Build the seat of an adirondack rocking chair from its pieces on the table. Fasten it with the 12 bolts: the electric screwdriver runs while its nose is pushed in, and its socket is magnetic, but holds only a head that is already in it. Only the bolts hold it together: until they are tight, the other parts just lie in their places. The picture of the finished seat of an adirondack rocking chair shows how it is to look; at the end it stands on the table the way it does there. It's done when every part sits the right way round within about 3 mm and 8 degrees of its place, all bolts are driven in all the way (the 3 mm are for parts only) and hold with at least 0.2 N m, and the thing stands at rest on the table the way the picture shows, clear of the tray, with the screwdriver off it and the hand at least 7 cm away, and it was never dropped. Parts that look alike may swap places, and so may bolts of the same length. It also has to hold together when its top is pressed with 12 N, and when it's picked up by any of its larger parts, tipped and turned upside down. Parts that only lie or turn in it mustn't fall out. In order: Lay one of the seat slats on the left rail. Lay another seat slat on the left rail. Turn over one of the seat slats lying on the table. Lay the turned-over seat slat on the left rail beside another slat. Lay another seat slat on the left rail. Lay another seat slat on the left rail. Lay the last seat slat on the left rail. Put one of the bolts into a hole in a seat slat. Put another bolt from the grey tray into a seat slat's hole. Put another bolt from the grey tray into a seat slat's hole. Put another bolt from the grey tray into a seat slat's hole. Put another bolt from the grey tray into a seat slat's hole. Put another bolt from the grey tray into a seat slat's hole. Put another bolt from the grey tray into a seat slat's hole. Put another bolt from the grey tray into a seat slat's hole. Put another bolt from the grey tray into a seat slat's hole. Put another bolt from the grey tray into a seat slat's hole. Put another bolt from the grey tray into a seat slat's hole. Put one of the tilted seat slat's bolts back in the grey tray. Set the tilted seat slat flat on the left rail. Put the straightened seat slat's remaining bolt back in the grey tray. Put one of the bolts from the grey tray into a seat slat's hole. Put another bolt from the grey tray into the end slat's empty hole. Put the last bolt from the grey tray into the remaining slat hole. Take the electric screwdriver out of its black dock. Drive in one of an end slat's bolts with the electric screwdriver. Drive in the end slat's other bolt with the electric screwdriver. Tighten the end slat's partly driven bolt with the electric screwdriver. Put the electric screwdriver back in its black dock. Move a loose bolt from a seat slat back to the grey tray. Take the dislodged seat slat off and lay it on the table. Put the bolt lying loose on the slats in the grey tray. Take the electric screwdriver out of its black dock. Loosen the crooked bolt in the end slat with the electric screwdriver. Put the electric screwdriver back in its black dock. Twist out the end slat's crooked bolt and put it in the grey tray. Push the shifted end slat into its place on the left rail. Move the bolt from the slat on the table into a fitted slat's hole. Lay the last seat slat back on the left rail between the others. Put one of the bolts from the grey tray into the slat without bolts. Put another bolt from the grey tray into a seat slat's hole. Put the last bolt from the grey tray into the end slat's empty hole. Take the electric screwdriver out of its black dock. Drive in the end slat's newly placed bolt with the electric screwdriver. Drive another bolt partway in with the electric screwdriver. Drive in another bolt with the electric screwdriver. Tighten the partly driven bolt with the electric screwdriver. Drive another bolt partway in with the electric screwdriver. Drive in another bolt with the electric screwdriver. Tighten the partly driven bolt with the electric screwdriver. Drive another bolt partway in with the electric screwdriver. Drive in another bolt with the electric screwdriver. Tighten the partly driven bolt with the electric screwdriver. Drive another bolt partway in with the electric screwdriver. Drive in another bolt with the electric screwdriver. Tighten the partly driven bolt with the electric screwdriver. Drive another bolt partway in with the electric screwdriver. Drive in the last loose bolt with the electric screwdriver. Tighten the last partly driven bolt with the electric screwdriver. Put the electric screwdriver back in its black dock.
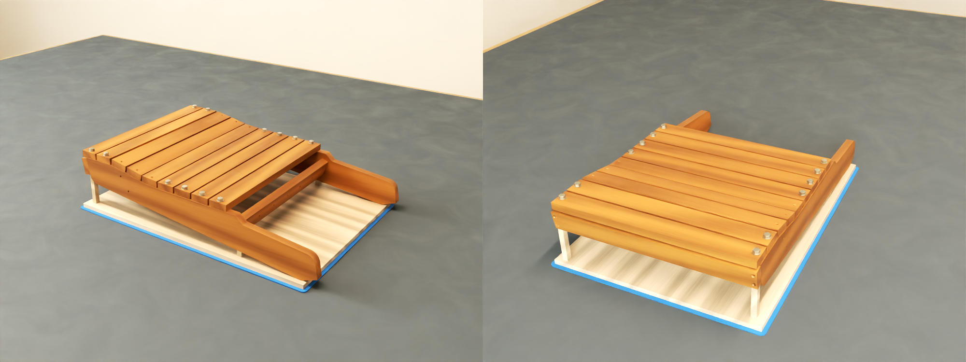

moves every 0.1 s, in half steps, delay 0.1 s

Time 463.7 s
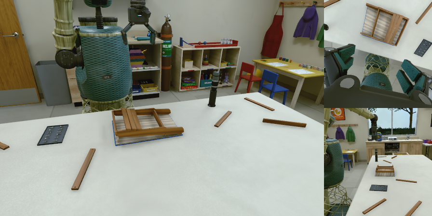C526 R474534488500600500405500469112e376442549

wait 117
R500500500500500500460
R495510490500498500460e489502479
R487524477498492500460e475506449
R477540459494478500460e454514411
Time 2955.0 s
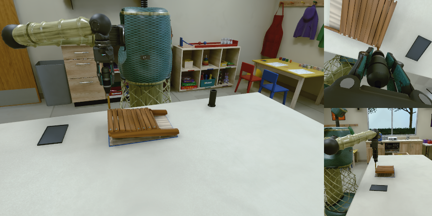C526 R437571472500600500408500461035e324532508

R500496500500450500500
R502500500500476500500
R502502500
R500502502
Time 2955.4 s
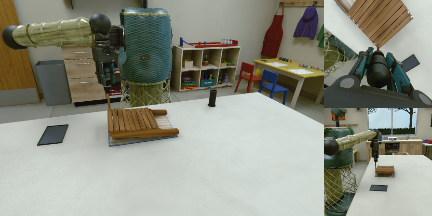C526 R437571472500600500430500428035e324532508

R500502502500500500500
R500500502
R498498502
R498496500
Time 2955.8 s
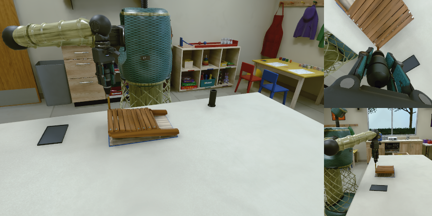C526 R437572472500600500431500428035e323532508

hold
R502496498
R504496498
R506496500
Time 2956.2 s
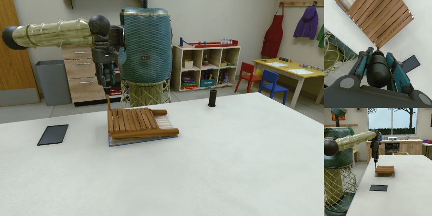C526 R437572472501600500431501428035e323533508

hold
R502496504
Re496508502
R498498504
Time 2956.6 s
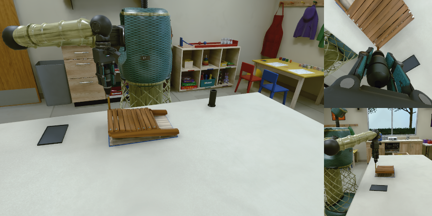C526 R437572472499600500431500428035e324532507

hold
R500498500
hold
hold
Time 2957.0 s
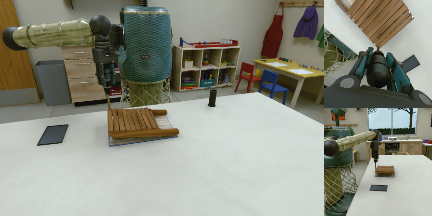C526 R437572472500600500431500428035e323533508

hold
R502500502
R502500500500508500500
R502500500500526500500
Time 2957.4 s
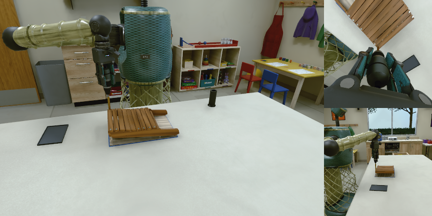C526 R437572472500600500431500428035e323533508

R500500500500552500500
R500500500500578500500e500498500
R500500500500596500500
R502500500500602500500
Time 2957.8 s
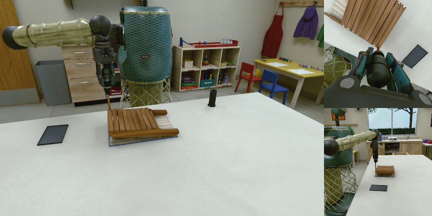C526 R437572472500600500409500458035e323533508

R500500500500602500500e500496500
R500500500500602500500
R500500500500602500500
R500500500500602500500e500496502
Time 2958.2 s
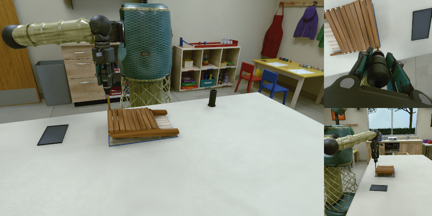C526 R437573472500600500405500532035e323531508

R500500500500602500500
R500498500500602500500
R500498500500602500500e498494502
R500500502500602500500
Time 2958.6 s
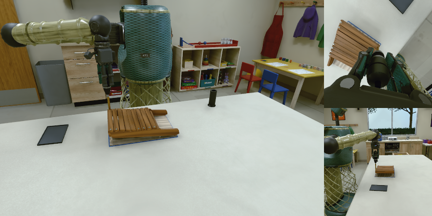C526 R436572472500600500446500584035e323529508

R500500502500602500500
R500500502500602500500e498494502
R500500502500602500500
R500500502500604500500
